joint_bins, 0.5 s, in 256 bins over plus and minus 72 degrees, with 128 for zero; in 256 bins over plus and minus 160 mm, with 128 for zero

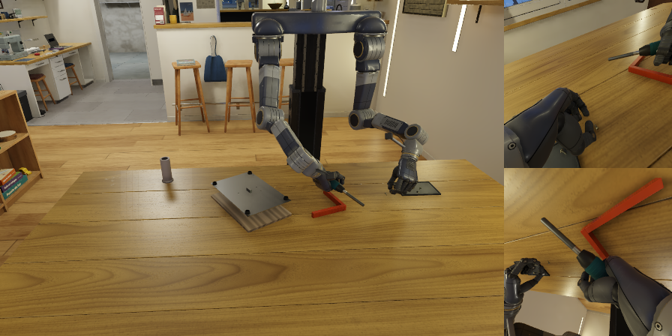R joints 0 44 -22 36 -118 100 -112, 459 30 86, -57 82 -3, -1 -4 -100, 0, tips 35 63 103, 20 37 69, 5 36 69, -9 31 66, -21 29 65. L joints 17 7 5 84 37 -70 -30, 476 215 19, -6 -38 -92, -99 16 0, 2, tips 18 -34 106, 18 -59 108, 6 -43 74, -10 -40 66, -22 -39 59. Torso joints 620. Base. Camera 1568 -333 677, -90 3 -44, 4 100 -2

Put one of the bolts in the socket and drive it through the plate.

128 128 128 128 128 128 128 0 128 128 128 128 128 128 128 128 128 128 128 128 128 128 128 134 167 119 78 135 88 68 5 128 128 128 128 128 128 128 128 128 128 128 128 128 128 128 128 128 128 128
